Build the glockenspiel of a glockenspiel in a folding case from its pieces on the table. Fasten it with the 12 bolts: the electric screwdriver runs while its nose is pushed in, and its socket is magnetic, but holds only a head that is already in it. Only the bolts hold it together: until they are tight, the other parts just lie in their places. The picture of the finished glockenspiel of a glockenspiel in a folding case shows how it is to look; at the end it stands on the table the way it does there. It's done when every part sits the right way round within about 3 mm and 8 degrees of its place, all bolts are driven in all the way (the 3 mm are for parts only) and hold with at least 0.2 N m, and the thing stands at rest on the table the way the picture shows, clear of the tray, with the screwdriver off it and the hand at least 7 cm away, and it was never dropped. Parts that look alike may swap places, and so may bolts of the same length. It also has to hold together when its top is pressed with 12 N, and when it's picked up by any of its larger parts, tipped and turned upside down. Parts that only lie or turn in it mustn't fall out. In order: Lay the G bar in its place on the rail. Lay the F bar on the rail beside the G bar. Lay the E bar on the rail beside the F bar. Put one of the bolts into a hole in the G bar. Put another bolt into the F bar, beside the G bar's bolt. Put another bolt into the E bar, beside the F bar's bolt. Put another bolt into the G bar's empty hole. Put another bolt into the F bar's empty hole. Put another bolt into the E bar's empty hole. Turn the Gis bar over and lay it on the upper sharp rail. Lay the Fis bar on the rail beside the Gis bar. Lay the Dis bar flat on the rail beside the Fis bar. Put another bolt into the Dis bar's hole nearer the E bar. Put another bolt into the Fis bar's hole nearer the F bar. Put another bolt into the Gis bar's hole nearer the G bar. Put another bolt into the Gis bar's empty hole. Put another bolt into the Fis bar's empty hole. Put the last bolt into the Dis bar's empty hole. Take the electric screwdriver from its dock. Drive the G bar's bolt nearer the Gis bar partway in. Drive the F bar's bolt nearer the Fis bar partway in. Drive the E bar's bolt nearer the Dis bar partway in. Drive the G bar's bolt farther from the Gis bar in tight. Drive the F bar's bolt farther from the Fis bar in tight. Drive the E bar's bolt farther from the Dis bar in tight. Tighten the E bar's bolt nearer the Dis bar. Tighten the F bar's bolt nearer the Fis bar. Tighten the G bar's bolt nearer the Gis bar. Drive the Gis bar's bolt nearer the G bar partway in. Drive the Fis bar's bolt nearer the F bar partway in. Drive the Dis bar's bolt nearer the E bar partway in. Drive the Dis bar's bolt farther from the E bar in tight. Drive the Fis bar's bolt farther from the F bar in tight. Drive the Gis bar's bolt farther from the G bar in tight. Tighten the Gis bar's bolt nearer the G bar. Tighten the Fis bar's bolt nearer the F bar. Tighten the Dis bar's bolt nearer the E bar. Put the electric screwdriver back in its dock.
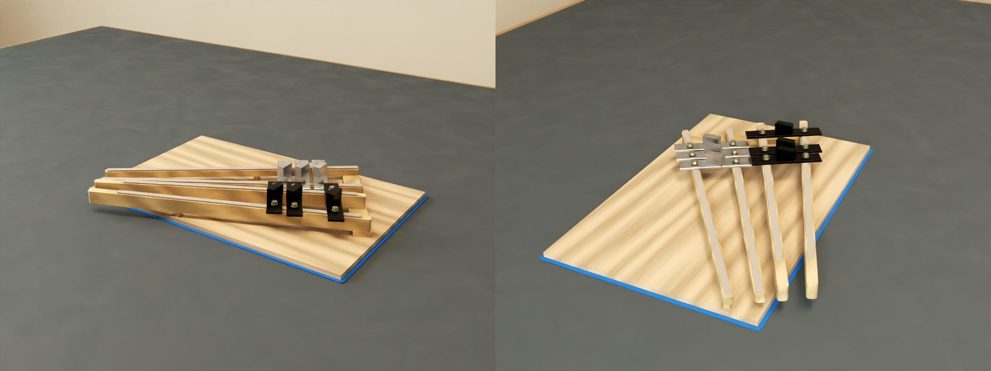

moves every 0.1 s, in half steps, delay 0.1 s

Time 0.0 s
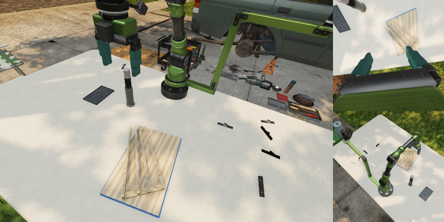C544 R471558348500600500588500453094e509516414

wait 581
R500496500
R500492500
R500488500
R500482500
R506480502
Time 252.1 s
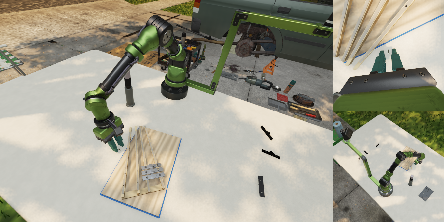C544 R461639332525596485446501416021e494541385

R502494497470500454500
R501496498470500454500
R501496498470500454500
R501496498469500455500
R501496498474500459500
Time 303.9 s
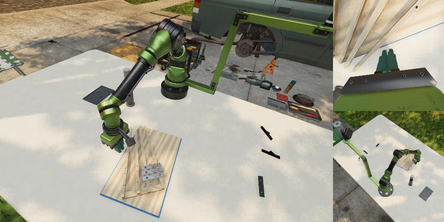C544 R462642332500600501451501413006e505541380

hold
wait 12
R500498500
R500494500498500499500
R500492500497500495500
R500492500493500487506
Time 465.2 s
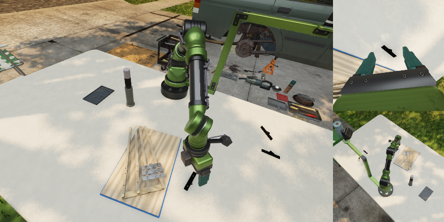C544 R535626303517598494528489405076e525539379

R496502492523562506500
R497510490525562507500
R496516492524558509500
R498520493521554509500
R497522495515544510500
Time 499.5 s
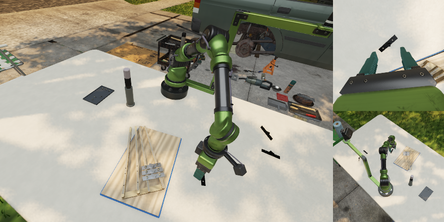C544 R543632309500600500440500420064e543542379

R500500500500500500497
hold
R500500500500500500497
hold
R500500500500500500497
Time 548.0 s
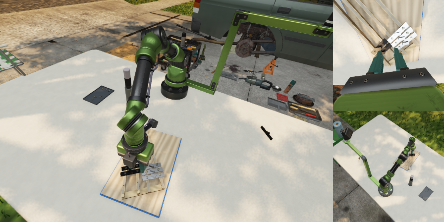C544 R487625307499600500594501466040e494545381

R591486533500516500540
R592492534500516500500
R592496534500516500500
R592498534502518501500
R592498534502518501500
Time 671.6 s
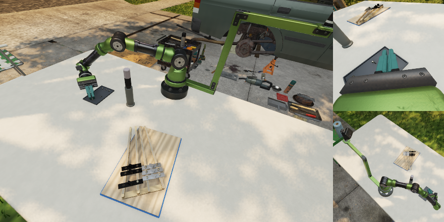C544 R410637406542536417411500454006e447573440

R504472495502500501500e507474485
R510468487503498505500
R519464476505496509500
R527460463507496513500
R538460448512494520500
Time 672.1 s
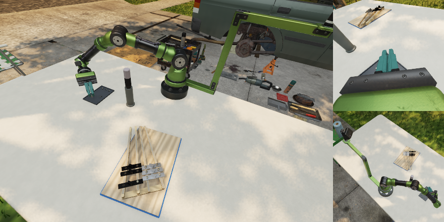C544 R412630403542540418412497453006e450563436

R545464439514492524500
R552472434516492525500
R553480432517490526500
R553490429519488528500
R552498427519488528500
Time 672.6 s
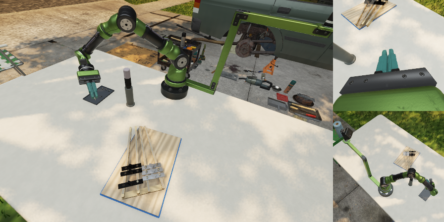C544 R424621387536559428417485446006e465541419

R554502425519488528500
R556502425520486526500
R556502425520486526500
R556504425520486526500
R554504425521484524500
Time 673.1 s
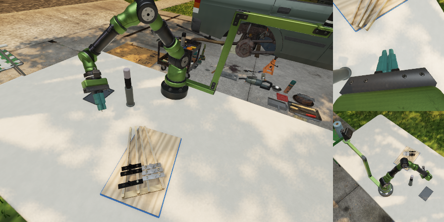C544 R440621366526579444430476433006e486529406

R554504425521484524500
R555504426521484524500
R556504425521484522500
R555502424522484520500e562512457
R556502425522484520500
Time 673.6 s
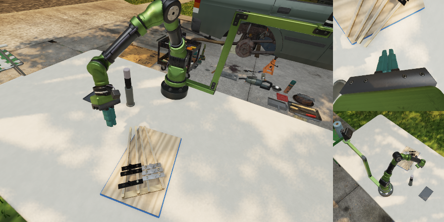C544 R455622346513593465446477419006e504526397

R558504423521482519500
R555504424520484516500
R555504426520484516500
R554504428519486515500
R554504428519486512500
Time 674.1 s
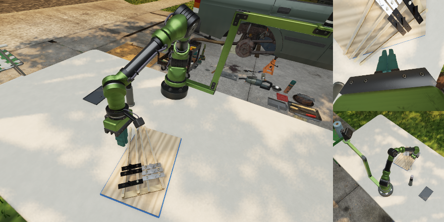C544 R470623325500599486463487408006e518533384

R550506433517486511500
R543512445515488510500
R533514457512492507500
R521516473508496503500
R508516486
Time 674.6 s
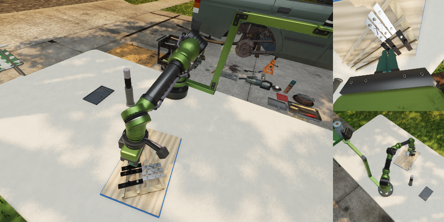C544 R482625309491600501474499403006e525547373

R502514494500498500500
R500508497
hold
hold
hold
hold
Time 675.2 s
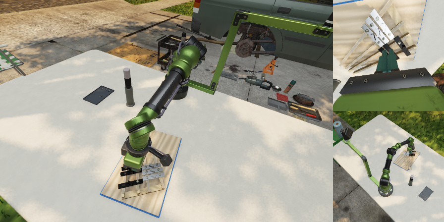C544 R483628307490600502476500403006e525550371

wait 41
R506502499
R510504497
R511508499
R511510499
R510510497
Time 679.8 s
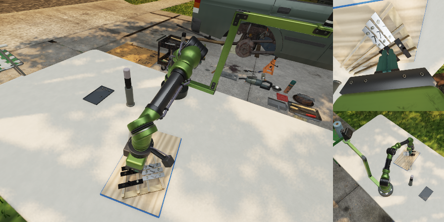C544 R485629307490600502476500403006e526550371

R507510498
R503510500
R500510500
R500506500
R500504500
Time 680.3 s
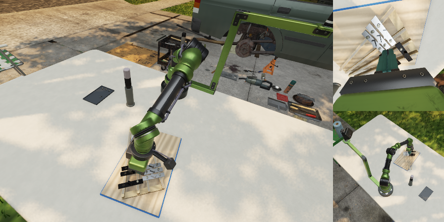C544 R486632306490600502476500403006e526551371

R500504500
R500506500
hold
hold
hold
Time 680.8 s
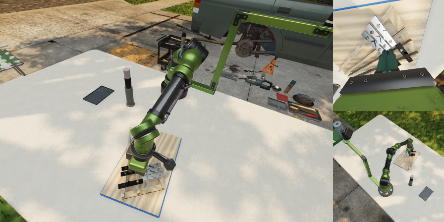C544 R487633306490600502476500403006e526552370

hold
Re490496503
hold
hold
hold
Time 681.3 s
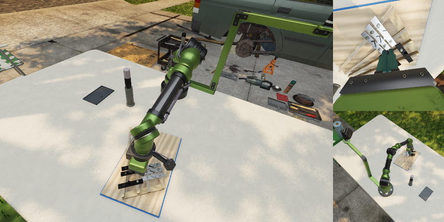C544 R486633306490600502476500403006e525551371

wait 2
R497502500
R497504500
hold
R500504500
R500504500
hold
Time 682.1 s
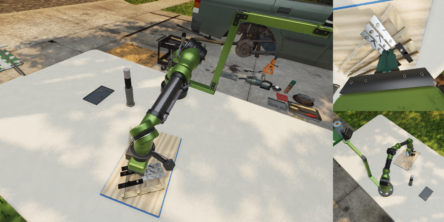C544 R486634306490600502476500403006e525552371

hold
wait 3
Re492498501
hold
hold
hold
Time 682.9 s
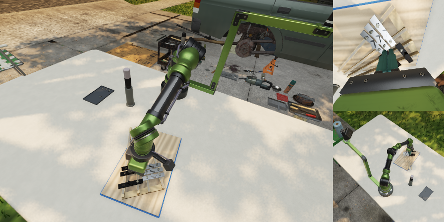C544 R486634306490599502476500403006e524551371

hold
R503502500
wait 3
R500502500
hold
hold
R498502499
hold
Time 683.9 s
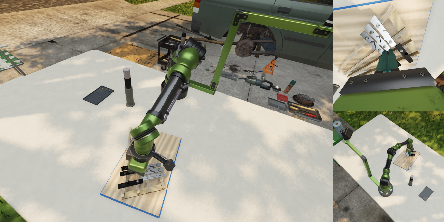C544 R486634306490599502476500403006e524551371

R500502500
hold
hold
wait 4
Re490496503
hold
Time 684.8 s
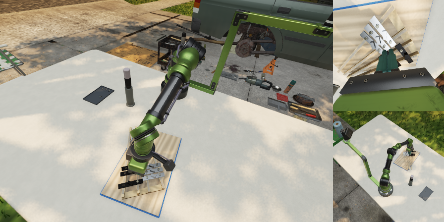C544 R486634306490600502476500403006e524551371

hold
hold
R500502500500500500514
R500502500500500500504
hold
hold
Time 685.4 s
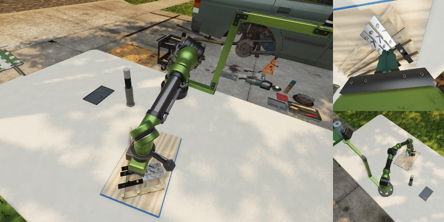C544 R486634306490599502476500403007e523551371

hold
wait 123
R500498500
R500494500
R500488500
R500482500
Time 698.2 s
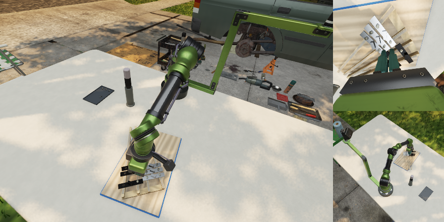C544 R486634306490600502476500403010e523550371

R499478504
R496474512500498500503
R487472526501494498500
R477472543503488500500
R465472561503484500500
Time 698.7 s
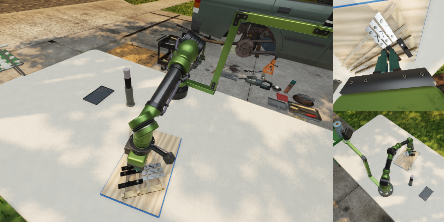C544 R485628309491600502478500402013e523546374

R458474576501480498500
R456476582501476498500
R456476582502476497500
R457476581504476498500
R457476581503474500500
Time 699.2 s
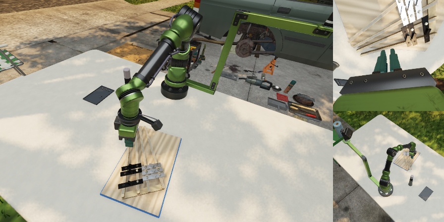C544 R474621329492600502497501400013e519531386

R458478579501472498500
R458478579502472497500
R458478579504472498500
R457476578504470498500
R456476579504468498500
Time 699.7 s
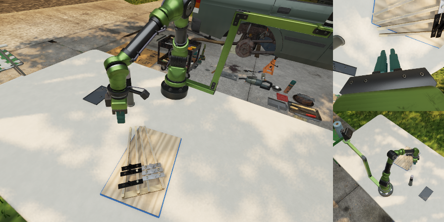C544 R462614351493600501523503403013e513521401

R457476581502468497500
R459476582501466498500
R457476581501464498500
R456478579502464497500
R456478579502464497500
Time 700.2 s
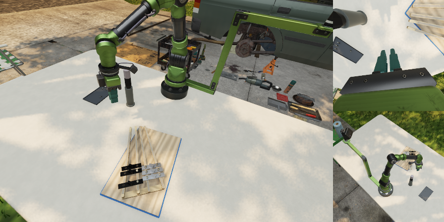C544 R451608373494600501553504415013e510516414

R457482578501462498500
R457486578501462498500
R457490578501462498500
R457492578501462498500
R460502578501464498500
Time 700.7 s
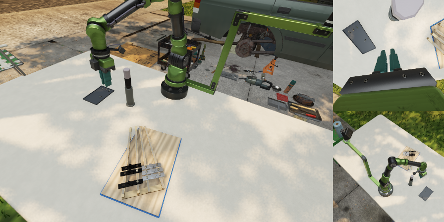C544 R439603395497600500579503439013e506514421

R462514574501464498500
R464532568501466498500
R466548563501470498500
R468562557501474498500
R472574552500476500500
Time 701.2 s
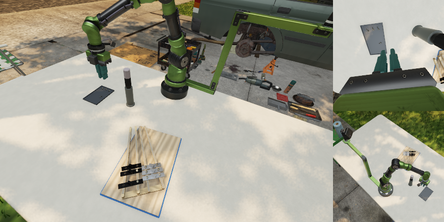C544 R428609414499600500594501467013e498517422

R475578549500478500500
R475574544500480500500
R480564535500484500500
R486550527502488501500
R490534515502492501500
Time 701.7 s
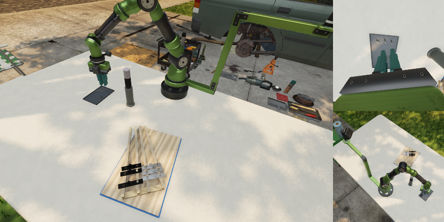C544 R421629427500600500599500486013e483524422

R495520506
R499508502
hold
hold
hold
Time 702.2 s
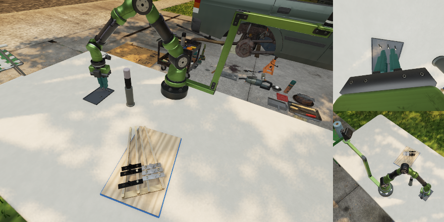C544 R420634429500600500599500489013e479526422

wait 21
R500504503
R502510504
R502516504
R500518503
R500520503
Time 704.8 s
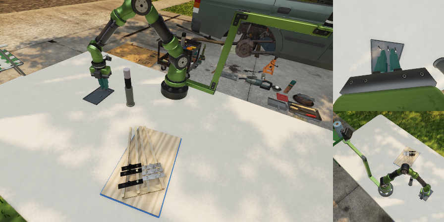C544 R420637430500600500599500489013e478527423

R502518504
R500516503
R500514500
R500508500
R500502500500500500487
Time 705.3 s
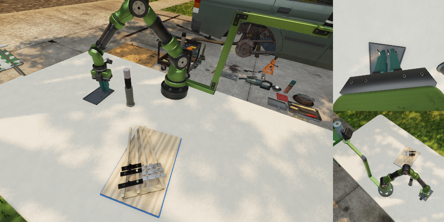C544 R421641430500600500599500489013e476529422

R500500500
hold
hold
hold
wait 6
Re498494529
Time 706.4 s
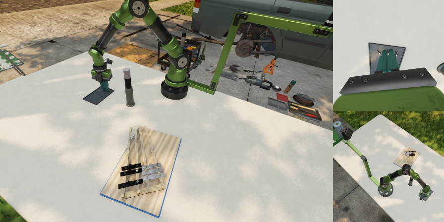C544 R421641430500600500599500489006e476529422

hold
hold
hold
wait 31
R500498500
R500492500
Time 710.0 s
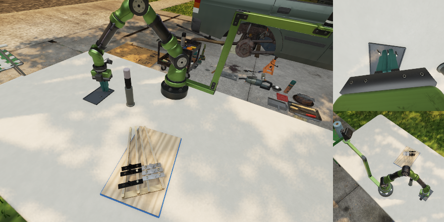C544 R421641430500600500599500489006e475528426

R500486500
R500482500
R501476498500498500500
R505466494
R511452489500496500500
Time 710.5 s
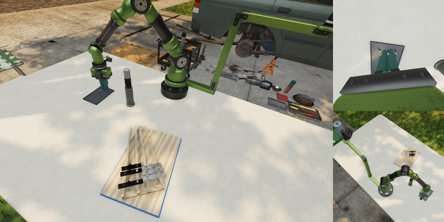C544 R421637430500600500599500490006e478527426

R518440484500492500500
R524428479500490500500
R528418474498488499500
R531416473498488499500
R532416469501486498500
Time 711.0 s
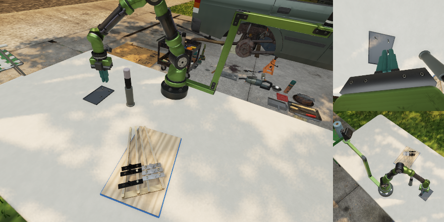C544 R426619425499600500600501497006e491518428

R534418466501484498500
R535420462500484500500
R539424457498482499500
R541428454500478497500
R543432452501476498500
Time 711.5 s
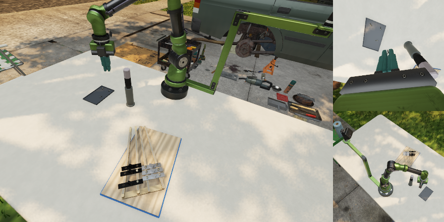C544 R436597415499600500599501512006e507512432

R544440448500474500500
R547454440500470500500
R549470434500466500500
R550486430498462499500
R551498428498462499500
